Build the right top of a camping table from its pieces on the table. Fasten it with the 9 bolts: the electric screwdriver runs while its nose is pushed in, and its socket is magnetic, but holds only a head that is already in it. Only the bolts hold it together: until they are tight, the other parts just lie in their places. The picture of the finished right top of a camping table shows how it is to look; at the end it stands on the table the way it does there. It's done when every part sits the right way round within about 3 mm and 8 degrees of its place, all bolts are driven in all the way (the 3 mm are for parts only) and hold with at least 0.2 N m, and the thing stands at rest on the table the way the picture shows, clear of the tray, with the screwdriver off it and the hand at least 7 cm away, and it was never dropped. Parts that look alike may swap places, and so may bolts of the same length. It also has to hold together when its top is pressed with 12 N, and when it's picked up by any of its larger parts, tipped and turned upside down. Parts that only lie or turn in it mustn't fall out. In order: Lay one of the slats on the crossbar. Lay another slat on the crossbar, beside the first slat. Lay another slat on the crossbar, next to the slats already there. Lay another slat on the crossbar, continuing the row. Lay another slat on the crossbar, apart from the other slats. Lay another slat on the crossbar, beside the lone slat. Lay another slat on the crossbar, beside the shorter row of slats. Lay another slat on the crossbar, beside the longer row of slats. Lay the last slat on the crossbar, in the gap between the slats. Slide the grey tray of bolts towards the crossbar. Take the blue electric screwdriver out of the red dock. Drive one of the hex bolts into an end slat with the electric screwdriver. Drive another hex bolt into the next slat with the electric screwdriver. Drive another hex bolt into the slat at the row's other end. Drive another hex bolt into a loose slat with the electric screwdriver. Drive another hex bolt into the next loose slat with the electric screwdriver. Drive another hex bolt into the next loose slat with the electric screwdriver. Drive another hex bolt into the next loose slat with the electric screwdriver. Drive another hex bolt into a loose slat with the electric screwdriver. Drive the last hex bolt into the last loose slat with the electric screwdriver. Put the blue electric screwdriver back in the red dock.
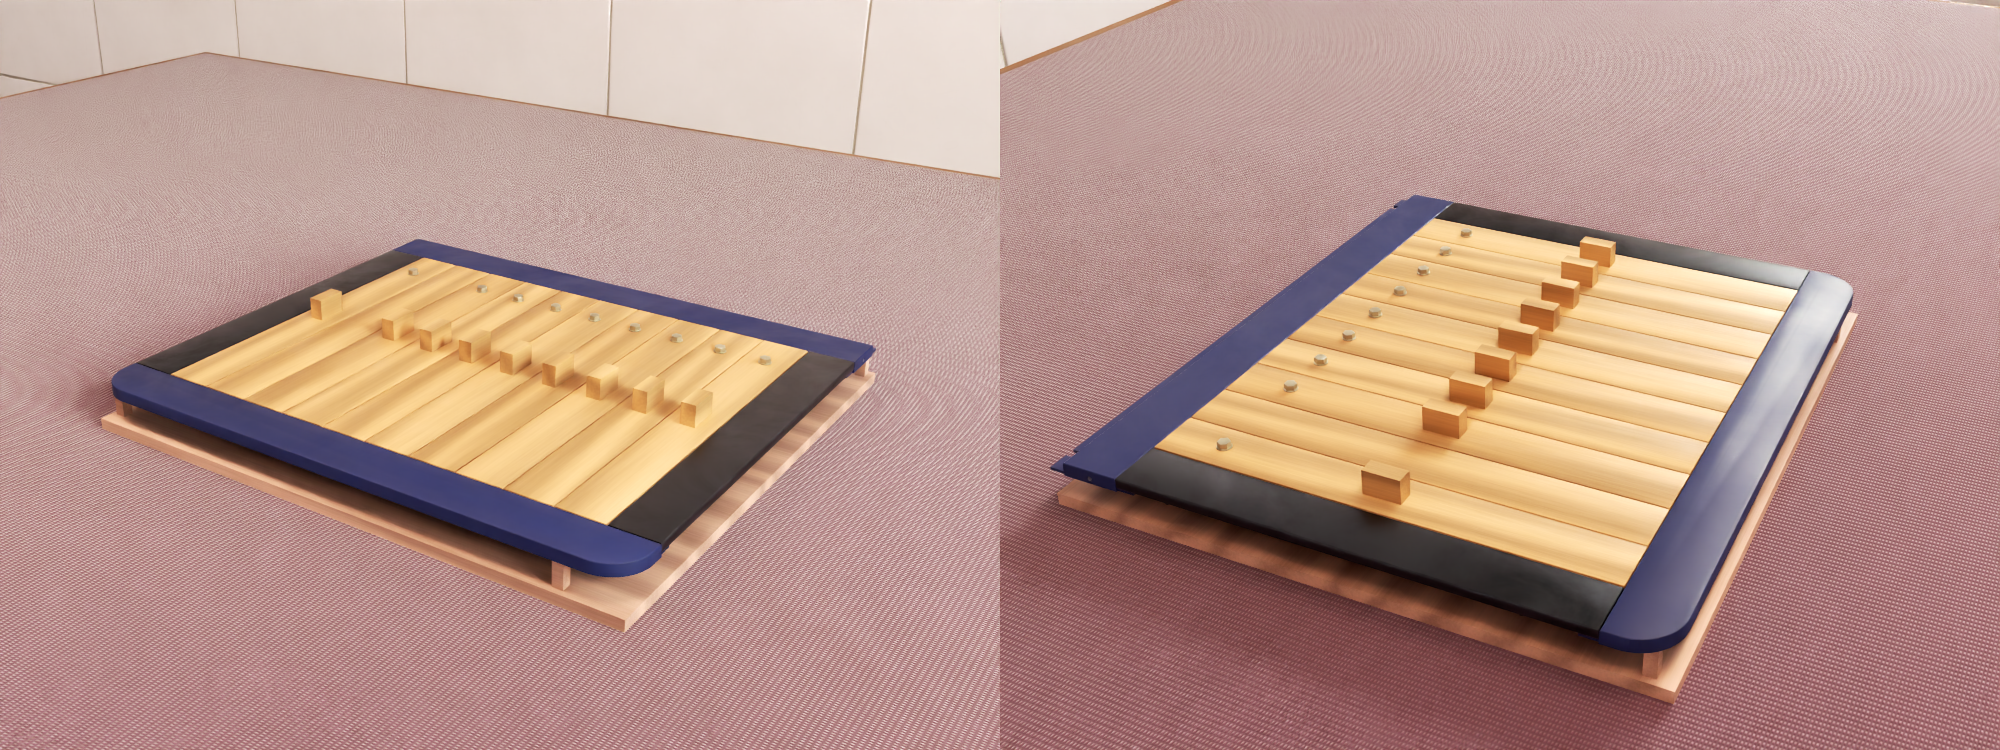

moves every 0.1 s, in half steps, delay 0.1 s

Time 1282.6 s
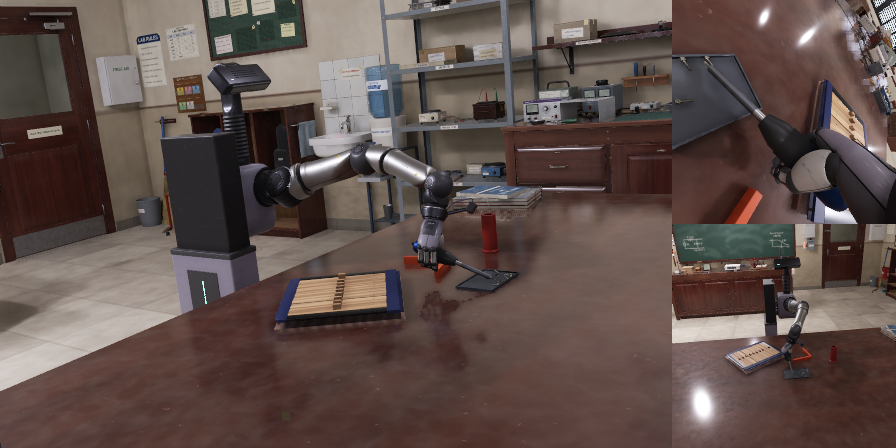C512 R550619677502595530454527416000t513540602i518549603m503536602r490540600e516557746

Rm501500500
hold
Rm501499499
Rm500497498
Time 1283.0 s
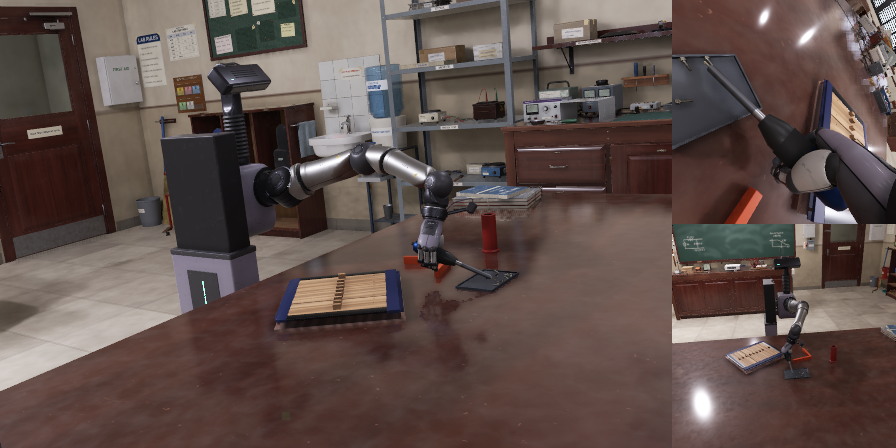C512 R550619677502595530454527416000t513540602i518549603m504537603r490540600e516557746

hold
hold
Rm500499500
hold
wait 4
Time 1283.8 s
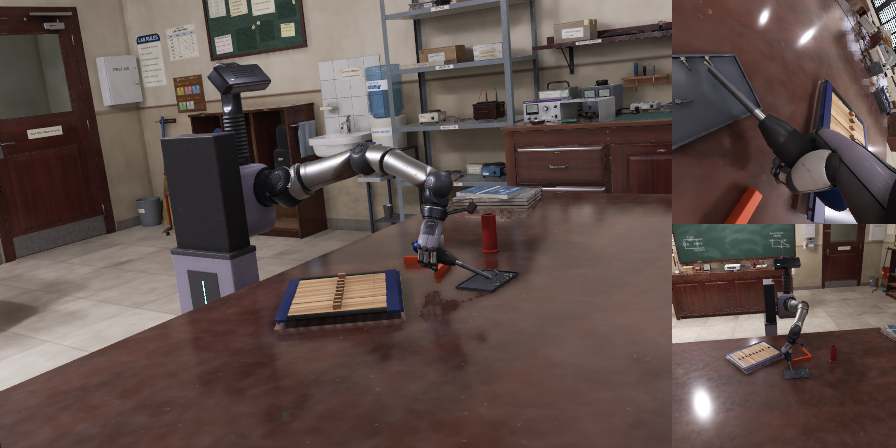C512 R550619677502595530454527416000t513540602i518549603m503536603r490540600e516557746

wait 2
R494490506498498501500
R489478513499498505500
R477456525498494513500
R464430542498492524500
